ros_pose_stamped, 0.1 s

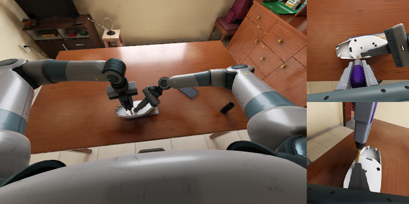R 444 76 60, -30 74 -60, 92 38 1, 0. L 427 105 161, 0 1 -100, 14 -99 -1, 29. Base. Camera 120 -7 706, 50 -5 -86, -9 -100 0
right_pose: {position: {x: 0.4436, y: 0.0760, z: 0.0598}, orientation: {x: -0.495, y: -0.744, z: -0.251, w: 0.371}}
right_gripper: {position: 0.0000}
left_pose: {position: {x: 0.4272, y: 0.1047, z: 0.1614}, orientation: {x: -0.998, y: -0.069, z: 0.001, w: 0.003}}
left_gripper: {position: 0.0290}
base: {forward: 0.0000, left: 0.0000, turn_left: 0.000}

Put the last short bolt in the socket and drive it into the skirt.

right_pose: {position: {x: 0.4413, y: 0.0757, z: 0.0474}, orientation: {x: -0.499, y: -0.747, z: -0.243, w: 0.365}}
left_pose: {position: {x: 0.4289, y: 0.1039, z: 0.1596}, orientation: {x: -0.998, y: -0.068, z: 0.005, w: -0.002}}
left_gripper: {position: 0.0000}
